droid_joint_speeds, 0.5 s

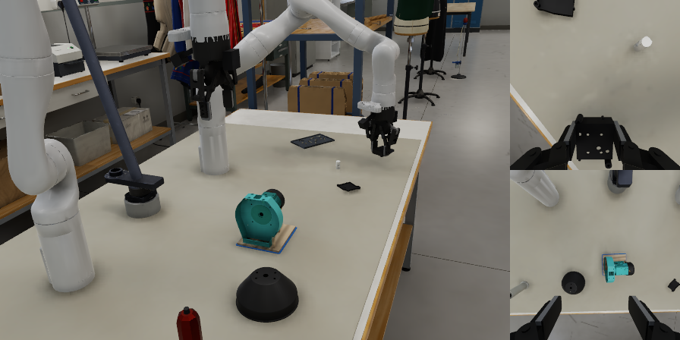R joints 14 8 -25 87 3 85 141, 358 -118 367, 0 1 -100, 1 100 1, 85. L joints -41 55 -39 78 35 60 120, 587 529 69, 0 -2 -100, -83 55 -1, 46. Camera 821 -890 605, -41 82 -39, 90 42 -6

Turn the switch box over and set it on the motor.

[-0.30, -0.07, 0.19, 0.22, -0.56, -0.36, -0.22, 0.00, -0.11, -0.07, -0.19, 0.07, -0.49, 0.08, -0.30, 0.57]
